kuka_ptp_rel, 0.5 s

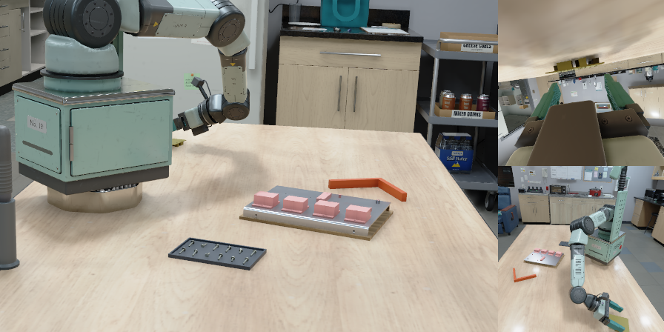R joints -91 87 29 63 37 61 46, -346 436 46, -82 -40 -42, 44 -90 0, 86. Camera 1439 -890 502, -71 66 -24, 67 74 4

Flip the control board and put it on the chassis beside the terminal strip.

PTP_REL {A1 -0.78, A2 3.12, A3 -0.28, A4 -3.23, A5 -0.37, A6 0.47, A7 -0.48}
